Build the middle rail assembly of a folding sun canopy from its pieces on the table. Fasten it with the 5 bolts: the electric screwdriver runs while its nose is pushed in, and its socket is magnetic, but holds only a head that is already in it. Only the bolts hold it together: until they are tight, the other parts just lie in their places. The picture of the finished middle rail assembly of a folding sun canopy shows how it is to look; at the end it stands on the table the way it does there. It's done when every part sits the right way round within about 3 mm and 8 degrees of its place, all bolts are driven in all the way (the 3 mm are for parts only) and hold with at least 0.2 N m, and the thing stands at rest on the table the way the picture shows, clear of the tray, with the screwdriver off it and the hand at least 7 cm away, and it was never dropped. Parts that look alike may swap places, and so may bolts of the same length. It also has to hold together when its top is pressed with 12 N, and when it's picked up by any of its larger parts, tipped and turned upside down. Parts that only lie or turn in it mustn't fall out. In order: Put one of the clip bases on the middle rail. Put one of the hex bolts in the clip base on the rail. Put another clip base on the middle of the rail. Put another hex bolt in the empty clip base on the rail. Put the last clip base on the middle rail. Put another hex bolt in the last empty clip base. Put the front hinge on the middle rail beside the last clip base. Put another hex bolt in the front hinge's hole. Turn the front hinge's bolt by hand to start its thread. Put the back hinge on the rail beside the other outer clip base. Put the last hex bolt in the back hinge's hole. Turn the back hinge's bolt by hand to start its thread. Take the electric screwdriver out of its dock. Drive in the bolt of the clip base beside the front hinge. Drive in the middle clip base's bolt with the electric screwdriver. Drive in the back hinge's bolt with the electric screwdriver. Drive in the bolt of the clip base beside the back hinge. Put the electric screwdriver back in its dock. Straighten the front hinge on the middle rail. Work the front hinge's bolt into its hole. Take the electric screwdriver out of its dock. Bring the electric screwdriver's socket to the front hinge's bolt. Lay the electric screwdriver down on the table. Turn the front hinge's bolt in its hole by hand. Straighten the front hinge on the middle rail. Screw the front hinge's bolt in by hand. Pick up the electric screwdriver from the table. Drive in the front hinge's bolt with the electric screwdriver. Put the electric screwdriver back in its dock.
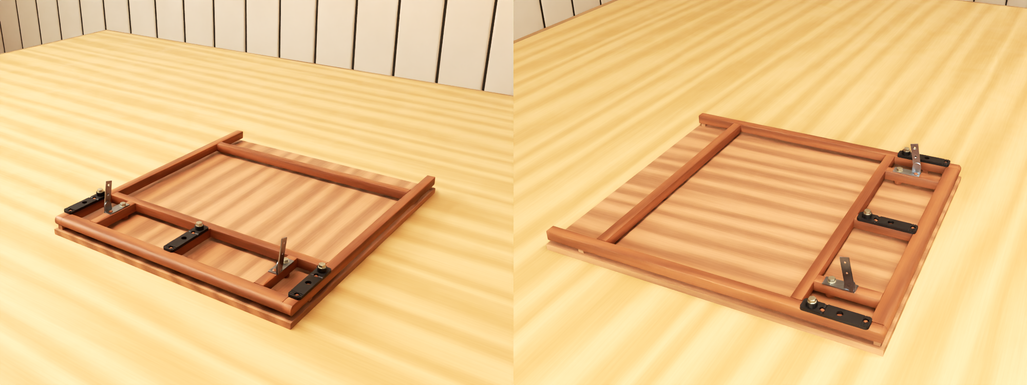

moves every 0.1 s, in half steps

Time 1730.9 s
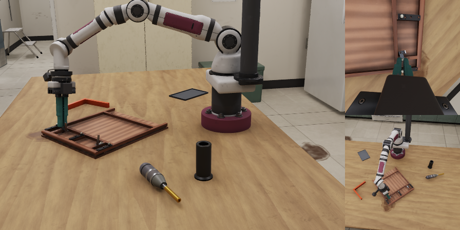C519 R409617565496597477428482433005

hold
hold
R503528495500496500500
hold
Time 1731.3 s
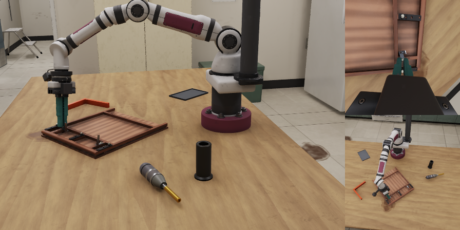C519 R409617565496597477429481432005

hold
R503528495502496500500
hold
R503528495500494500500
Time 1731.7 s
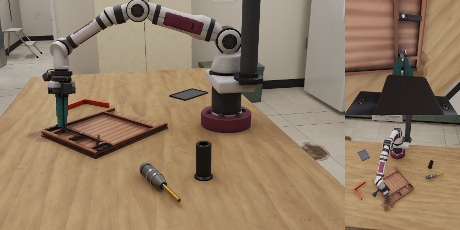C519 R409617565496597478430481431005

hold
hold
R503528495502496500500
hold
